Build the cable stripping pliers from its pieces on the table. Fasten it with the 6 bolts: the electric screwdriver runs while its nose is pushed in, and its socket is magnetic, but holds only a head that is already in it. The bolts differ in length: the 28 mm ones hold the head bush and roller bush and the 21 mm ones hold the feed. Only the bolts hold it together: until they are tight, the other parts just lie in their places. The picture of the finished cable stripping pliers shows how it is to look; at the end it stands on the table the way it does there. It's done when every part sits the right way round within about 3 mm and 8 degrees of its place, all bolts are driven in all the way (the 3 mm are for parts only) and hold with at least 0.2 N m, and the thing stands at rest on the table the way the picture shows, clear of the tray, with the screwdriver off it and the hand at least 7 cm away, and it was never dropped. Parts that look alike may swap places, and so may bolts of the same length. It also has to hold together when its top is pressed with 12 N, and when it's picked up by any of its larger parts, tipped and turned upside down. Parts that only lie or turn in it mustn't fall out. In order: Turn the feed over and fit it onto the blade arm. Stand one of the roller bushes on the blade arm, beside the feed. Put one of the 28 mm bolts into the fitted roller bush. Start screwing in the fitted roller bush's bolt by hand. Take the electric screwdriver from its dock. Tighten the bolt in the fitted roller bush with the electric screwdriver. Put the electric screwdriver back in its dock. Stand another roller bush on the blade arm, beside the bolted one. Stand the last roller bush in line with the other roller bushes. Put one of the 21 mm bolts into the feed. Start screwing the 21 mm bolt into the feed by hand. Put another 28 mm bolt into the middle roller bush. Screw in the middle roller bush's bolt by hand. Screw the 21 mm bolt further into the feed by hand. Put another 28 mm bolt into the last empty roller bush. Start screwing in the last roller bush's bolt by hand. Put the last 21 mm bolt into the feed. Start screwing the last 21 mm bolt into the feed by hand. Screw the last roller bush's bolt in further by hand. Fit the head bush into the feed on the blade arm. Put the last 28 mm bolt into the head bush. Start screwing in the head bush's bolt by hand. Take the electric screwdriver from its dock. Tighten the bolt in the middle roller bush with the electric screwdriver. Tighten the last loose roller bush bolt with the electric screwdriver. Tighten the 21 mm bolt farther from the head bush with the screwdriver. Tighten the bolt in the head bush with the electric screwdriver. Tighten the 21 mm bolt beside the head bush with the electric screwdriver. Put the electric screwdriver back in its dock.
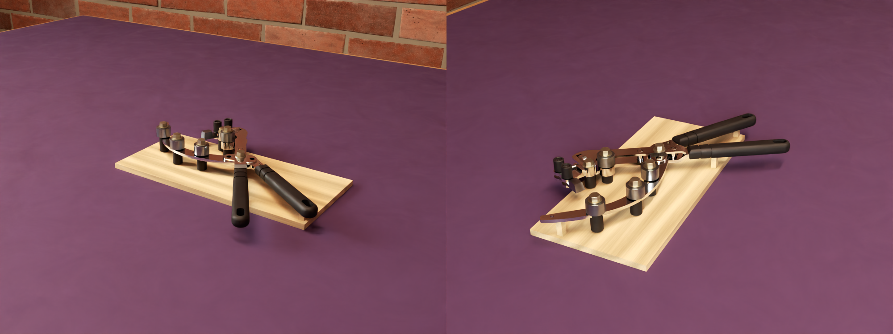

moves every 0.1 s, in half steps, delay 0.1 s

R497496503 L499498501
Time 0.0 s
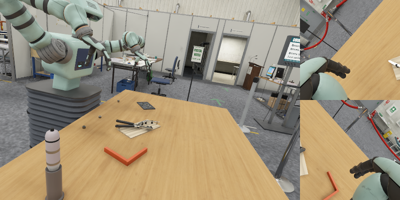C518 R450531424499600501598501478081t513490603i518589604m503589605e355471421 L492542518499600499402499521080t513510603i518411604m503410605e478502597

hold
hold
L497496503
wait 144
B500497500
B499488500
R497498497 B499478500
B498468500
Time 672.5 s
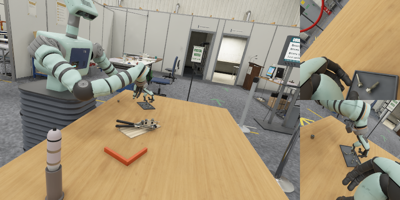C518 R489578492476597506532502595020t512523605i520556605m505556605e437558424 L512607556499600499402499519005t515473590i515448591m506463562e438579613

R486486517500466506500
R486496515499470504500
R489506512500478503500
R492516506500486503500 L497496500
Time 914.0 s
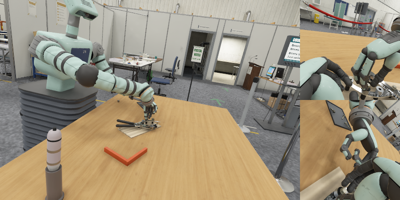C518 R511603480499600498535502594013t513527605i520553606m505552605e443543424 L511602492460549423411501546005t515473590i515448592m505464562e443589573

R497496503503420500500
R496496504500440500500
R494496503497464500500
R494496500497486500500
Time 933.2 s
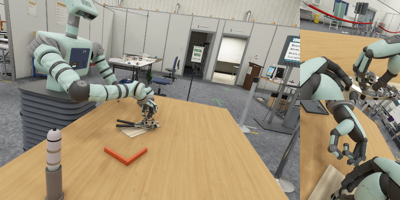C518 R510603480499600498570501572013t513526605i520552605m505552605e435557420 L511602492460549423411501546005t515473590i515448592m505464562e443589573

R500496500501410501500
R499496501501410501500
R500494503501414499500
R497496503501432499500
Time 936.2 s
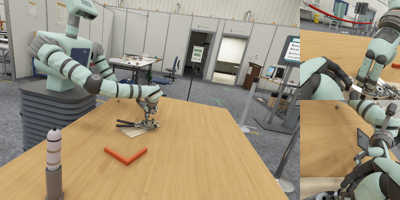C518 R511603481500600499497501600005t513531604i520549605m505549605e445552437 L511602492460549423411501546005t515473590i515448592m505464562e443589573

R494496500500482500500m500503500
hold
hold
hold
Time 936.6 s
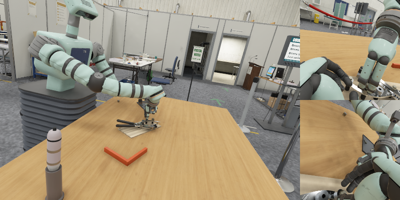C518 R511603481500600499487501599013t512527605i520552606m505552605e446551440 L511602492460549423411501546005t515473590i515448592m505464562e443589573

R496496499500500500500t500505500i500494500m500496500
Rm500495500
R497496500t500503500i500497500m500497500
Rt501506498i499497499m500498499
R497496500500508500500t500502499i500499499m500499500
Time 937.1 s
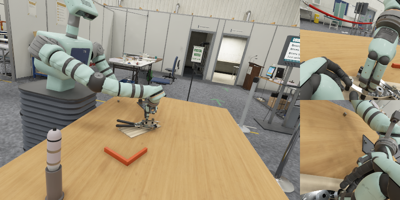C518 R511603481500600499487501599005t512530605i520547606m505548605e446551440 L511602492460549423411501546005t515473590i515448592m505464562e443589573

R497496500500526500500
R497496500500546500500t500502500i500499500
R494498500500568500500t501504499i500498500m500499499
R494498500500584500500
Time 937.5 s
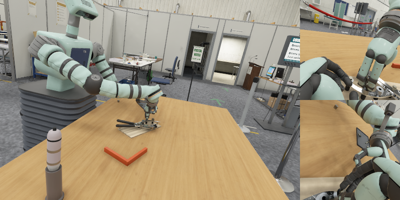C518 R511603481499600499514501599003t512531605i520546605m505547605e441555429 L511602492460549423411501546005t515473590i515448592m505464562e443589573

R497498500501590499500t501505498
R497496500501590499500t501504499m500498499
R496496502501590499500i499498499
R497498503501590499500
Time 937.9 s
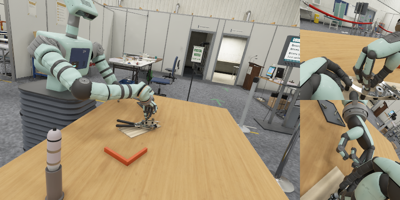C518 R510603480499600499573502568002t512532604i520546605m505548605e435555419 L511602492460549423411501546005t515473590i515448592m505464562e443589573

R497498503500590500500
R499498501500590500500
R499498501499592499500
R499498501499584499500
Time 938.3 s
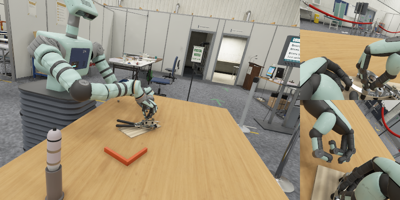C518 R510603480498600501599501514001t513533604i520545605m506548605e435558422 L511602492460549423411501546005t515473590i515448592m505464562e443589573

R499496501497566500500
R499496501497544500500
R497496500497522500500
hold
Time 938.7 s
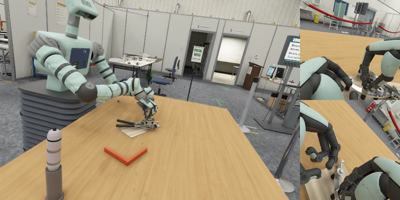C518 R510603480500600501593501463001t513533604i520545605m506549605e438562433 L512602492460549423411501546005t515473590i515448592m505464562e443589573

hold
hold
hold
Rt500502499i499500500m500498499
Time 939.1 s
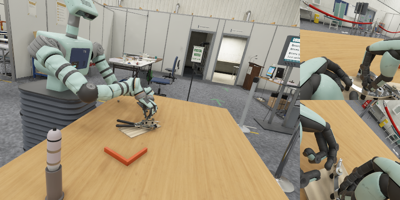C518 R509603480499600501592501462001t513533604i520545605m506549605e438562433 L511602492460549423411501546005t515473590i515448592m505464562e443589573

Rt500498500i500503501m500501500
Rt500494501i500506501m500503500
Rt500494501i501506500m500503500
Ri500505500m500503500
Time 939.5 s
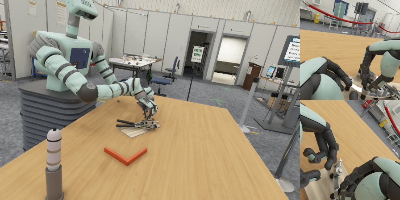C518 R509603480499600500592501462007t512530604i520549606m506550605e438562433 L511602492460549423411501546005t515473590i515448592m505464562e443589573

hold
Ri500501500
hold
R499498499500488500500
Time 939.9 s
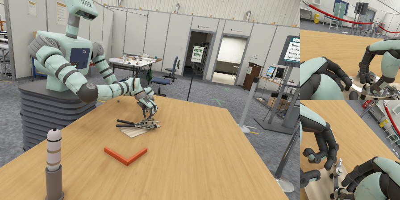C518 R509603480499600500592501462013t512527605i520552605m506553605e438562433 L511602492460549423411501546005t515473590i515448592m505464562e443589573

R499498499500470500500
R497498497500446500500
R497498497500424500500
R497496500503414500500
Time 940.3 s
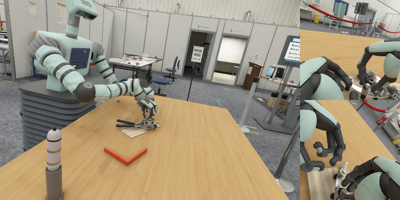C518 R510603480499600499600501501013t512527605i520552605m506553605e436560425 L511602492460549423411501546005t515473590i515448592m505464562e443589573

R499496499501410501500
R499498499501408501500
R499496499503408500500
R500494497503410500500
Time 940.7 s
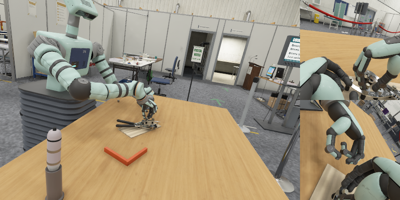C518 R510604480499600499576502565013t512527605i520552605m506553605e436554419 L511602492460549423411501546005t515473590i515448592m505464562e443589573

R501494499503410500500
R501494501503410500500
R500496503500410500500
R497496503500420500500
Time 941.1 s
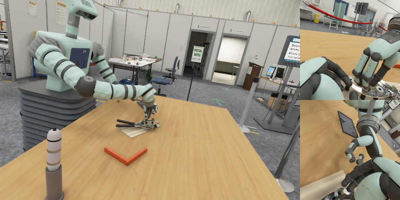C518 R511603480500600499518501598013t512527605i520552605m506553605e442553430 L511602492460549423411501546005t515473590i515448592m505464562e443589573

R496496502500440500500
R496496502500464500500
R496494502500486500500
hold
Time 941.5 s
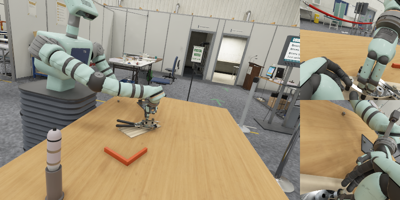C518 R511603481500600500487500599013t512527605i520552605m506553605e446550439 L511602493460549423411501546005t515473590i515448592m505464562e443589573

Rt500502500m500499500
Rt500505500i500495500m500495500
hold
Rt500502500i500498500m500499500
